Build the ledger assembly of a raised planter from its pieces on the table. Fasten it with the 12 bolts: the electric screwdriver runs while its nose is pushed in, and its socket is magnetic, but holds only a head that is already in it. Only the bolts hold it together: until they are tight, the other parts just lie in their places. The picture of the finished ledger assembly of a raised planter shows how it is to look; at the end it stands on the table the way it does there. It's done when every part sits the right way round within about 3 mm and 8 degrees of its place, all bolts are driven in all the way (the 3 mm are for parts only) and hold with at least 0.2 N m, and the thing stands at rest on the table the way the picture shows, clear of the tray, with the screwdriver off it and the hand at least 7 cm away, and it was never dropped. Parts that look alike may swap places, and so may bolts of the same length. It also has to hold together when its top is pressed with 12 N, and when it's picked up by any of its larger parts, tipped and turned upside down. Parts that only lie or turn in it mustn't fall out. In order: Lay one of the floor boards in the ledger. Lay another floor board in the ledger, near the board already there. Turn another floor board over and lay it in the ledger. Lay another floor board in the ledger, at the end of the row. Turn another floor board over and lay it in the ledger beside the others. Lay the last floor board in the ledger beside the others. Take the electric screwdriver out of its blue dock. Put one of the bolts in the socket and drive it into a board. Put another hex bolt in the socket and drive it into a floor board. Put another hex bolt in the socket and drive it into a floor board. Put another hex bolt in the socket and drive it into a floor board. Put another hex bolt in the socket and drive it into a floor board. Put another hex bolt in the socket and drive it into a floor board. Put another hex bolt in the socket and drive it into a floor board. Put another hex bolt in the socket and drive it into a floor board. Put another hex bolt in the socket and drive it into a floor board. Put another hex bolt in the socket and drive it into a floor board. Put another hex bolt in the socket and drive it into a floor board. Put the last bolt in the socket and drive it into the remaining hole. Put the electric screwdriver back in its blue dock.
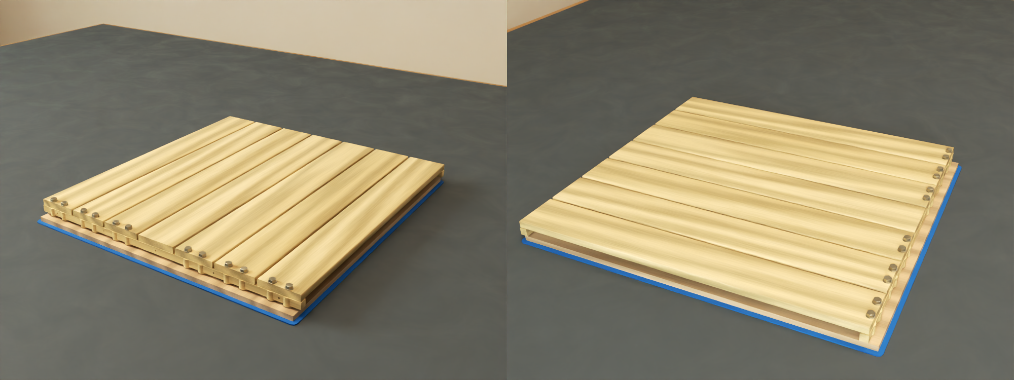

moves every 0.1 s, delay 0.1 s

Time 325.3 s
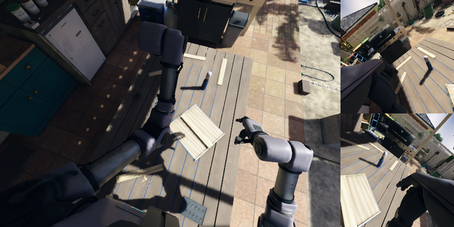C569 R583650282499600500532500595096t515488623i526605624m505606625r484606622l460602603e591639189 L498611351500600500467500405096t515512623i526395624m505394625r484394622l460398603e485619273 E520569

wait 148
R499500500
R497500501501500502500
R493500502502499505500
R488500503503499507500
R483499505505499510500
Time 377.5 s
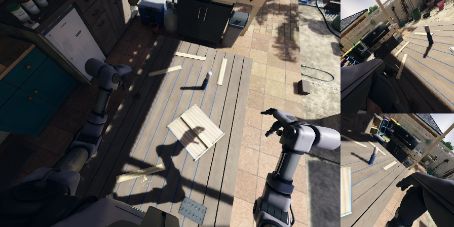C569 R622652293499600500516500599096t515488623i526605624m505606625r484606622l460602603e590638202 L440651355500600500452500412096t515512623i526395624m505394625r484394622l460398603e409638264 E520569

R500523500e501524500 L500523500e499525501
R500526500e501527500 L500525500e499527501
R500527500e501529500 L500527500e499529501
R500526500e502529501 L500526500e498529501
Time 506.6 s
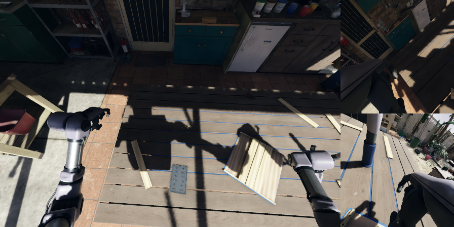C560 R684691266496599512579510440030t515515608i524577610m505543574r489540566l473538559e625622207 L410654325499600500476500403030t515484609i524423610m505456574r489460566l473462560e406640230 E500560

R478490518500482499500 L532522469500515499500
R478490517500482499500 L533521469499515499500
R477490517500482499500 L533521469499515500500
R478489517500482499500 L533522469500516500500
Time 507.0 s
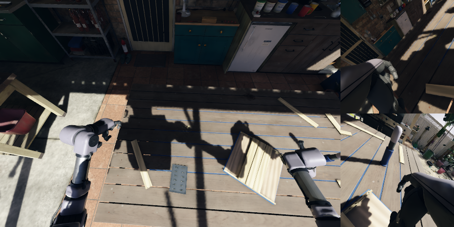C560 R674687274495599510593508463030t515515608i524577610m505543574r489540566l473538559e626621202 L424664311499600500455500411030t516484609i524423610m505456574r489460566l473462560e411645217 E500560

R478489517500481500500 L531522469500516499500
R478489516500482500500 L529520468499515499500
R477489517500482499500 L531521467499515500500
R477489517500482499500 L532522466499515500500
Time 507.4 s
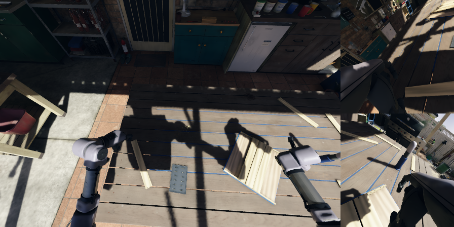C560 R664682281494599508599507490030t515515608i524577610m505543574r489540566l473538559e626620199 L437673297499600500435500424030t515484609i524423610m505456574r489460566l473462560e420650206 E500560

R476490517500481499500 L531523468500514499500
R476490517500481499500 L527526473500513499500
R477490517500482500500 L522529479499511500500
R478488518501482500500 L517534486499508500500
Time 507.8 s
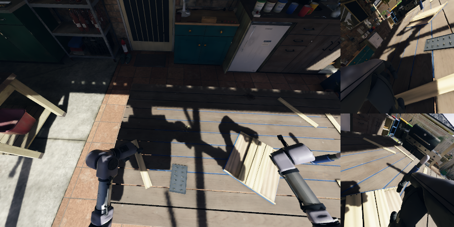C560 R654677289494600506598505519030t515515608i524577610m505543574r489540566l473538559e625621198 L450684284500600500421500439030t516484609i524423610m505456574r489460566l473462560e436653195 E500560

R478488518501482499500 L510534492
R478490517500482499500 L503531496500501500500
R477491517500482499500 L500523499
R477491517500482499500
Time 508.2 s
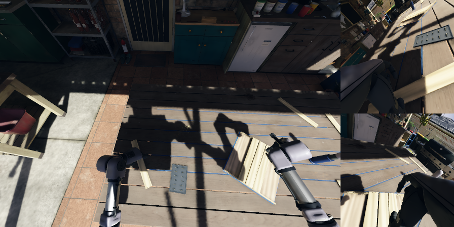C560 R644672296494600505589504545030t515515608i524577610m505543574r489540566l473538559e624623199 L454698281500600500417500444030t516484609i524423610m505456574r489460566l473462560e443653191 E500560

R477491516500482499500 L500502500
R476490516500482500500
R477490517500482500500
R478489517500482499500
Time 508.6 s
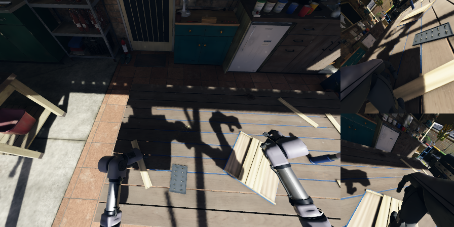C560 R633667304494600503571502571030t515515608i524577610m505543574r489540566l473538559e619628203 L454700281500600500417500444030t516484609i524423610m505456574r489460566l473462560e443653191 E500560

R478489517500482499500
R477489517500482499500
R478489517501482499500
R477489517501482499500
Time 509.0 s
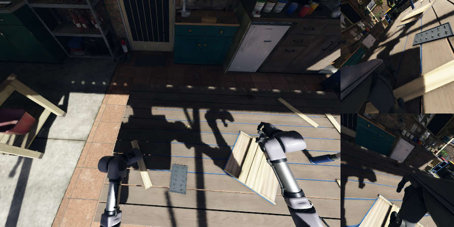C560 R623662312495600502548501588030t515515608i524577610m505543574r489540566l473538559e615633209 L454700281500600500418500443030t516484609i524423610m505456574r489460566l473462560e443653191 E500560

R477490516500483499500
R477490517500482499500
R477489517500482499500
R478490516500482499500
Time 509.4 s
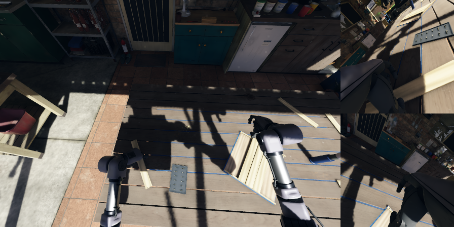C560 R612657319497600501522500597030t515515608i524577610m505543574r489540566l473538559e608636218 L454700281500600500418500443030t516484609i524423610m505456574r489460566l473462560e443653191 E500560

R478490516500482499500
R477489516499482499500
R476488517500482500500
R478489517500482500500
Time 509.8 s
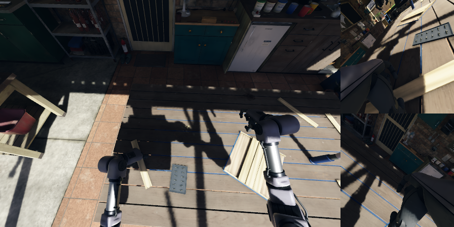C560 R602653327498600500494500600030t515515608i524577610m505543574r489540566l473538559e602638228 L454700281500600500418500443030t516484609i524423610m505456574r489460566l473462560e443653191 E500560

R484492513500486499500
R492496506
R498499501
hold
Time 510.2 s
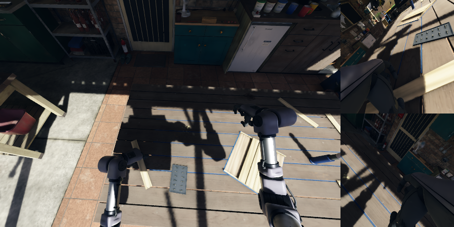C560 R598651330499600500482500598030t515515608i524577610m505543574r489540566l473538559e598638234 L454700281500600500418500443030t516484609i524423610m505456574r489460566l473462560e443653190 E500560

hold
hold
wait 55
L501501499
L503507494
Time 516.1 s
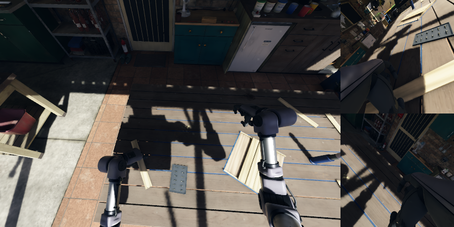C560 R598650330499600500482500598030t515515608i524577610m505543574r489540566l473538559e598638234 L454700281500600500418500443030t516484609i524423610m505456574r489460566l473462560e443653191 E500560

L504514490
L503515492
L501513496
L500507499
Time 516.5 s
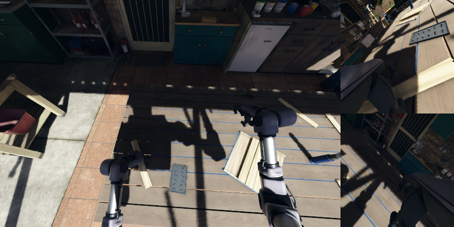C560 R598650330499600500482500598030t515515608i524577610m505543574r489540566l473538559e598638234 L455704278500600500418500443030t516484609i524423610m505456574r489460566l473462560e445653188 E500560

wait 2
L500500500
hold
L500502500
L500504500
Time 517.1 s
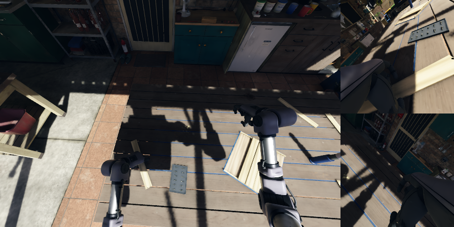C560 R598650330499600500482500598030t515515608i524577610m505543574r489540566l473538559e598638234 L455706278500600500418500443030t516484609i524423610m505456574r489460566l473462560e445653187 E500560

L500505500
L500505500
L500505500
L500505500
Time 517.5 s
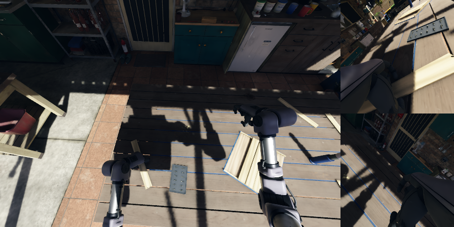C560 R598650330499600500482500598030t515515608i524577610m505543574r489540566l473538559e598638234 L455708278500600500417500444030t516484609i524423610m505456574r489460566l473462560e445653188 E500560

L500500500
hold
hold
hold
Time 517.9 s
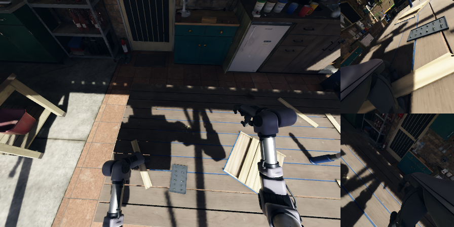C560 R598650330499600500482500598030t515515608i524577610m505543574r489540566l473538559e598638234 L455708278500600500417500443030t516485608i524423610m505456574r489460566l473462560e445653188 E500560

hold
Li500500501
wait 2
Lt500495499i500505499m500500499r500500499l500500499
Lt500490498i499509497m500500497r500500497l500500497
L500501500t501487498i499512496
L500501500t501488498i499511497m500500497r500500497
Lt501491499i500508499m500500497r500500497l500500498
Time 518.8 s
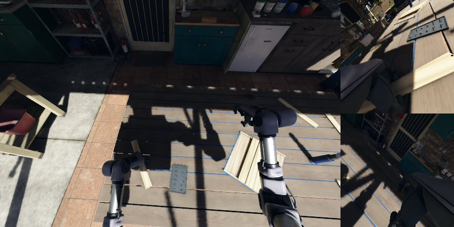C560 R598650330499600500482500598030t515515608i524577610m505543574r489540566l473538559e598638234 L455709278500600500418500443021t515479607i523429608m505456572r489460563l473462557e445653188 E500560

Lm500500497l500500498
Lt501492498m500500497r500500497l500500498
Lt501487496i499512495m500500497r500499497l500500498
Lt502481494i499517492m500500497l500499498
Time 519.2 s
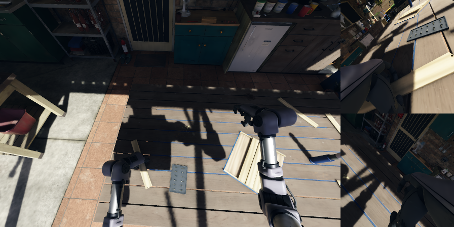C560 R598650330499600500482500598030t515515608i524577610m505543574r489540566l473538559e598638234 L455708278500600500418500443021t515478608i523429609m505456568r489460560l473462555e445653188 E500560

L500501500i499518492m500500497r500499498l500499498
Lt502479493i498519492m500500497r500499498l500499498
Li498519491
Lm500499498r500499499l500499499
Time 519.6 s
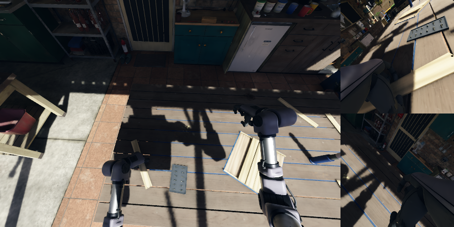C560 R598650330499600500482500598030t515515608i524577610m505543574r489540566l473538559e598638234 L455708278500600500418500443021t515478608i523429609m505456564r488458557l473461552e445653188 E500560

L500501500r500499499l500499499
hold
Ll500499499
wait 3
L500500500
R495501498502497503500 L500493500
R488502494504492506500 L500482500
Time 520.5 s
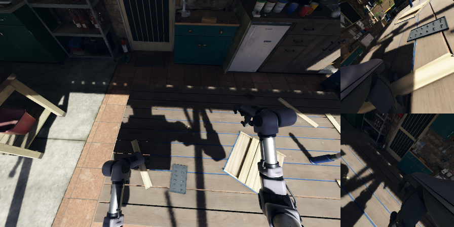C560 R597650330499600501482499598030t515515608i524577610m505543574r489540566l473538559e598638234 L455708278500600500418500443021t515478609i523429609m505455563r488457556l472460551e445653187 E500560

R483502491505488509500 L500468500t503479492
R480501491506487511500 L499457502500500499500
R479501491506487511500 L497453509500501495500
R479502491506487511500 L495456516501502490500
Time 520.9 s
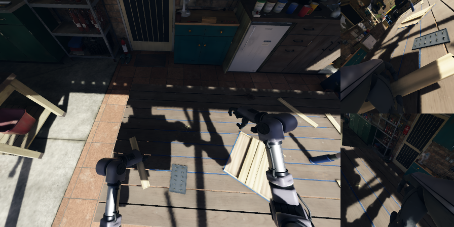C560 R589651326485599507466488593030t515515608i524577610m505543574r489540566l473538559e605636226 L455693278501600500418501443021t514478609i523429609m505455563r488457556l472460551e444653188 E500560

R477503491506486512500 L493460523502503485500
R477502492506486512500 L494469526502503483500
R477502492507487512500 L493473528502503482500t504479492
R478502493507487513500 L493475528502503481500
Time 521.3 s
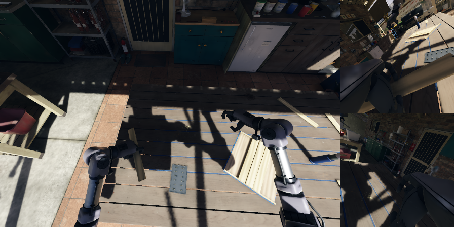C560 R579652323467594511451473583030t515515608i524577610m505543574r489540566l473538559e610634220 L454677288522597502417520447021t514478609i523429609m505455563r488457556l472460551e423651196 E500560

R477502493506487513500 L494477527502503481500
R477502494506488513500 L495477527502502482500
R476502495506488513500 L497478525502502482500
R474501495506489514500 L501479523502502481500
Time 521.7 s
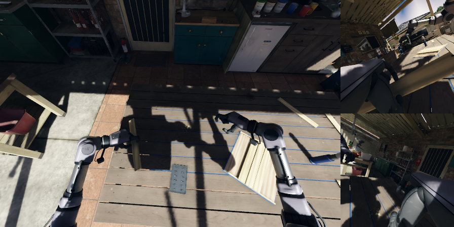C560 R566652319445583511443453567030t515515608i524577610m505543574r489540566l473538559e610635219 L452665301551586503425546453021t515478609i523429609m505455563r488457556l472460551e404643210 E500560

R473500496505489514500 L506482521501502482500
R472501495505489514500 L511484520501502482500
R471500497505491515500 L516486517501501482500
R469500498504491516500 L520488514500501482500
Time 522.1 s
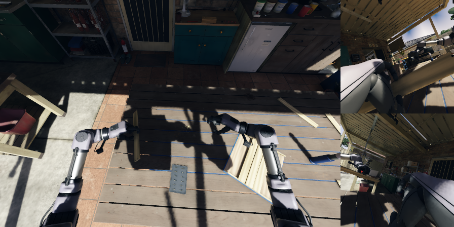C560 R555652318430571508444438555030t515515608i524577610m505543574r489540566l473538559e605638221 L457657309570571503437564455021t515478609i523429609m505455563r488457556l472460551e405642218 E500560

R467500499503492516500 L524490511500501482500
R466499500503493517500 L527491510499500482500
R465498501502495517500 L531493508499500482500
R463498503500497518500 L535494506499500482500
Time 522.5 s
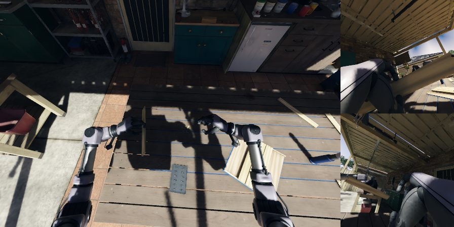C560 R539651317413550503457422546030t515515608i524577610m505543574r489540566l473538559e593643226 L469652314587549502457578455021t515478609i523429609m505455563r488457556l472460551e414645224 E500560

R463497505499498518500 L537494504499500483500
R463497506499499518500 L539495503498500483500
R462497507498500517500 L541496503498500483500
R462497507498500517500 L541496503498500483500
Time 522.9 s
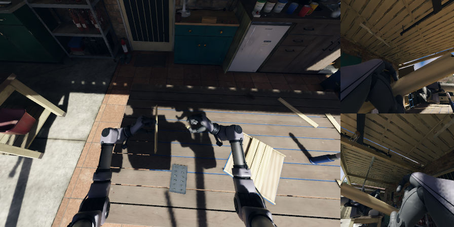C560 R522648319403524500478414546030t515515608i524577610m505543574r489540566l473538559e578647231 L486649316597524501479586454021t515478609i523429609m505455563r488457556l472460551e429649227 E500560

R463498507498500517500 L538496503498500484500
R468498507498500515500 L532496502499500486500
R479498504499500509500 L520497501499500491500
R491500501500500504500 L509498500
